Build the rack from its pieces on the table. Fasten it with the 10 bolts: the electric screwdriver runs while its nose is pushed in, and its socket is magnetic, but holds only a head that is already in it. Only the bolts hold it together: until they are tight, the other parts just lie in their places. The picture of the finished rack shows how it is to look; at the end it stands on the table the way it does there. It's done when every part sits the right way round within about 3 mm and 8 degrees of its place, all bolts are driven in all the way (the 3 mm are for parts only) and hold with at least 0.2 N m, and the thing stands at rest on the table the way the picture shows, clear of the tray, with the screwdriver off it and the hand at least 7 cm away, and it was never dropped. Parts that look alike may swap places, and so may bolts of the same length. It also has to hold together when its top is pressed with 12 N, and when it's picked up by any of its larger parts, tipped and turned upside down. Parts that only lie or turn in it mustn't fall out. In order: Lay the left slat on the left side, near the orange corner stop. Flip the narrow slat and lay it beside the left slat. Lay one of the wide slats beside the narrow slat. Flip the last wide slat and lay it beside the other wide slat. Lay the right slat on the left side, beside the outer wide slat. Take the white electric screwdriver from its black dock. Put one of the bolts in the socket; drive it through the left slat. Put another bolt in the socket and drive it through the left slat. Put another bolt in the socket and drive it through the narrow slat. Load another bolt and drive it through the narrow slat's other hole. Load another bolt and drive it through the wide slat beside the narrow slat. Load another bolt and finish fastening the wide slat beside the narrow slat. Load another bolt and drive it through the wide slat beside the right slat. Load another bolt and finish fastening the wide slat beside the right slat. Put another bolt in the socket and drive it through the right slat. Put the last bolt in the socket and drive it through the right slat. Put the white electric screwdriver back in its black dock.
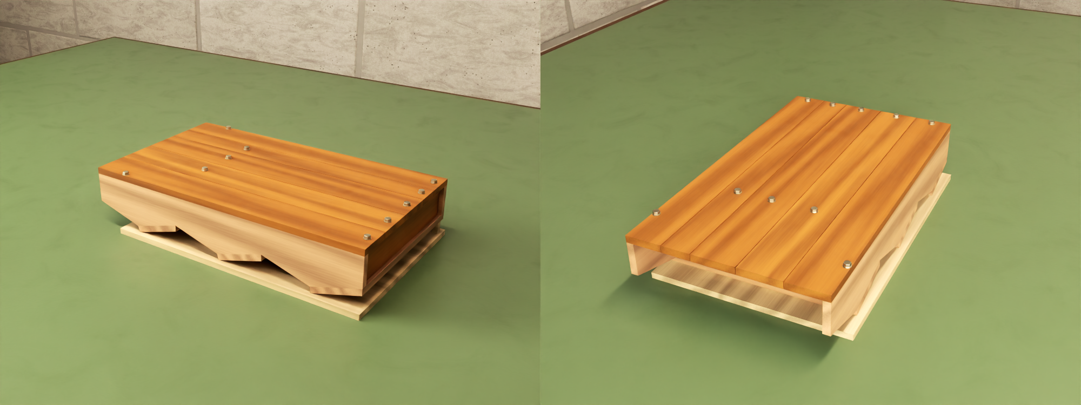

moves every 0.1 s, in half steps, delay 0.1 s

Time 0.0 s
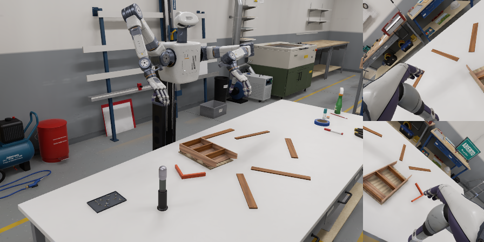C518 R477615676500600500572500431096t515488623i521606624m504606625r487607622l472604602e434499730 L595608708500600500428500569096t515512623i521394624m504394625r487393622l472396602e623553796

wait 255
Ri498500500m500488501r500494501l500499500
Ri496500500m500457488r500467498l502482507
Ri495500500m502442464r502439474l505451500
Rm502459455r502447453l507439474
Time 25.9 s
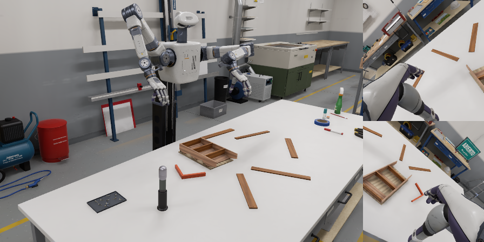C518 R477615676500600500572500431086t515488623i518605624m504573619r487582621l473592607e434499730 L595608708500600500428500569096t515512623i521394624m504394625r487393622l472396602e623553796

Ri498500500m502483467r504473453l505459452
Rr502494475l503486463
Rm500498493r500499492l500500483
Rr500500495l500501494
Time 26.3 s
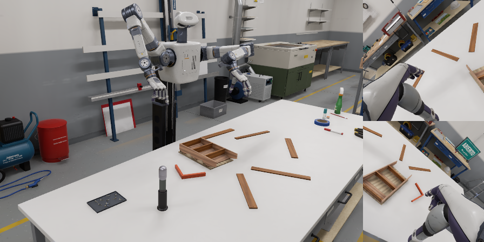C518 R477615676500600500572500431072t515488623i515605624m506544578r490540571l479538564e434499730 L595608708500600500428500569096t515512623i521394624m504394625r487393622l472396602e623553796

hold
Rr500500498
Rr500500499
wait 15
L501500502501500502500
L499502504502502506500e509514508
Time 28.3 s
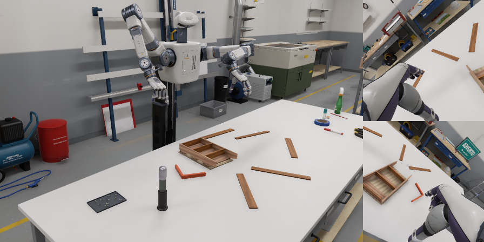C518 R477615676500600500572500431072t515488623i515606624m506543574r490540566l478539559e434499730 L595608708500600500428500569096t515512623i521394624m504394625r487393622l472396602e623553796

Re500500500 L498504509501506510500e515528514
L501508516500510515500e522542525
L504508522501512518500e527554536
L512506528500512523500e530566545
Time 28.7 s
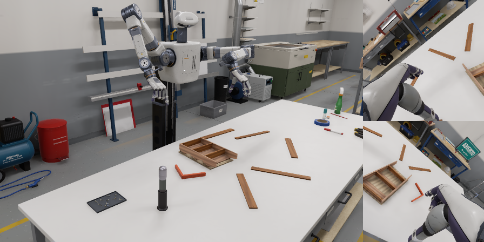C518 R477615676500600500572500431072t515488623i515606624m506543574r490540566l478539559e434500730 L594609710494600501431495572096t515512623i521394624m504394625r487393622l472396602e625558798

Re502500501 L520506534499514525500e531576556
L533504542495514524500e531584570
L547504553492514523500e526590582
Re498500499 L560506564492512521500e521592594
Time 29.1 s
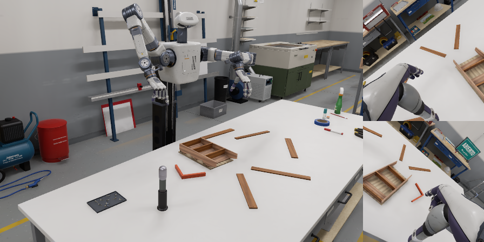C518 R477615676500600500572500431072t515488623i515606624m506543574r490540566l478539559e434499730 L599610717477597500440485579096t515512623i521394624m504394625r487393622l472396602e632577813

L574508574490510517500e514588604
L585512586489510512500e506582613
L595514597489508505500e498574621
L600514608489506499500e491562626
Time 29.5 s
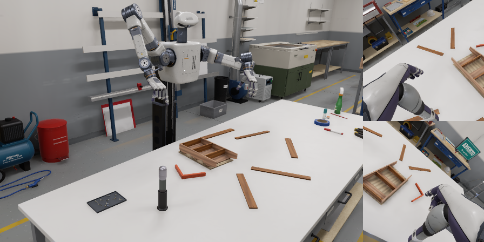C518 R477615676500600500572500431072t515488623i515606624m506543574r490540566l478539559e434499730 L611611730467594496447485583096t515512623i521394624m504394625r487393622l472396602e634589829

L597512618491504492500e484548623
Re498500501 L592510623496504485500e477534621
L585504621499504482500e475518614
L576500617502506479500e473504606
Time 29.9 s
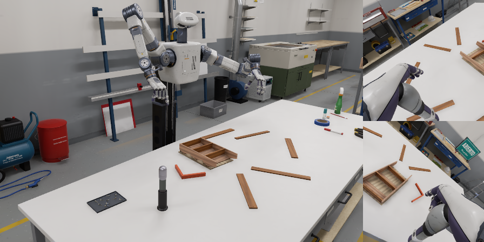C518 R477615676500600500572500431072t515488623i515606624m506543574r490540566l478539559e435499730 L630614752471595491450492586096t515512623i521394624m504394625r487393622l472396602e631600854

L563496611503506476500e474494595
L552492599505506476500e476488582
L544488587508506477500e479484571
L536486573508506479500e483480555
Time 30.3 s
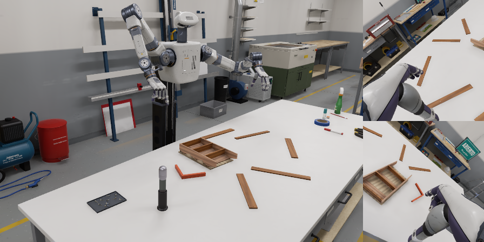C518 R477615676500600500572500431072t515488623i515606624m506543574r490540566l478539559e434499730 L643613774486599493452499588096t515512623i521394624m504394625r487393622l472396602e625599873

L527486557508506483500
L516490539507506488500e490486530
L509492524504504493500
L503498512503502495500
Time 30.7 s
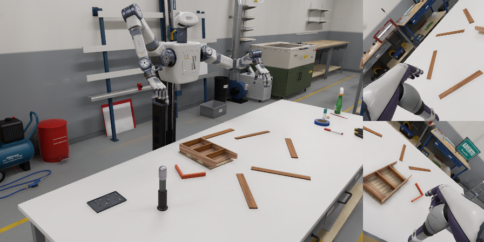C518 R477615676500600500572500431072t515488623i515606624m506543574r490540566l478539559e434499730 L650610787498600498456500590096t515512623i521394624m504394625r487393622l472396602e623595883

hold
L500500500
hold
hold
hold
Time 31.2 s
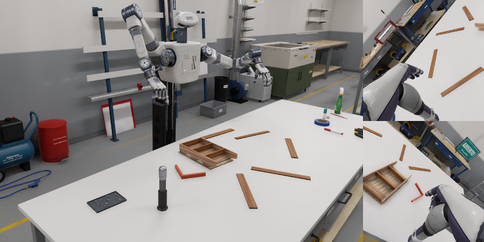C518 R477615676500600500572500431072t515488623i515606624m506543574r490540566l478539559e434499730 L650610788500600500457500590096t515512623i521394624m504394625r487393622l472396602e622595884

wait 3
R499500498
R500502494
R504504486498498501500
R506506479496498501500
R509506472496498499500
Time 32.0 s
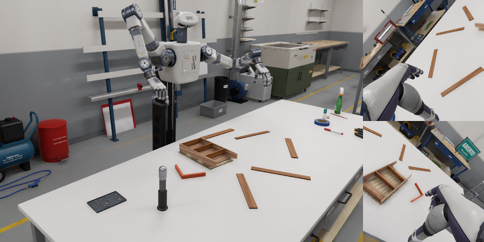C518 R477615675500600500572500431072t515488623i515606624m506543574r490540566l478539559e434500729 L650610788500600500457500590096t515512623i521394624m504394625r487393622l472396602e622595884

R512506463494498500500 L500500500
R513506452492498500500
R519506442490498501500
R520506434487500500500e456558469
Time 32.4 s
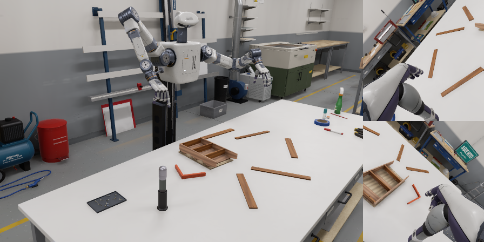C518 R480616668500600496573497432072t515488623i515606624m506543574r490540566l478539559e429505725 L650610788500600500457500590096t515512623i521394624m504394625r487393622l472396602e622595884

R526502426485502498500
R530498416482504495500e453578462
R534494409479506494500e459582458
R535490400477510492500
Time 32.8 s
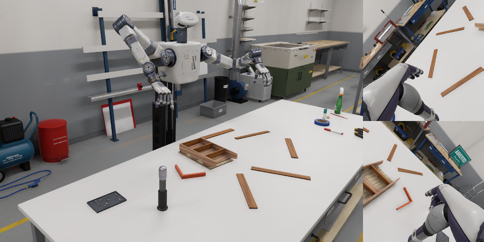C518 R485617653501599487573490432072t515488623i515606624m506543574r490540566l478539559e422517718 L650610788500600500457500590096t515512623i521394624m504394625r487393622l472396602e622595884

R536482394476516490500
R535476390476520488500e476604455
R532472389475526484500
R527468386476530482500
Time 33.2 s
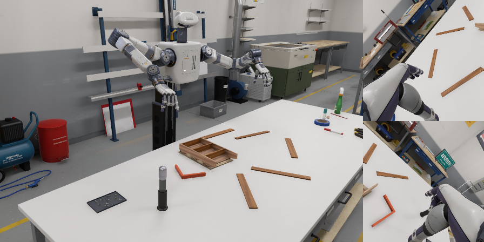C518 R492614632505596472565475428072t515488623i515606624m506543574r490540566l478539559e416535709 L650610788500600500457500590096t515512623i521394624m504394625r487393622l472396602e622595884

R521466386477536480500
R511466388479540477500
R505472394482544474500
R494478402486548473500
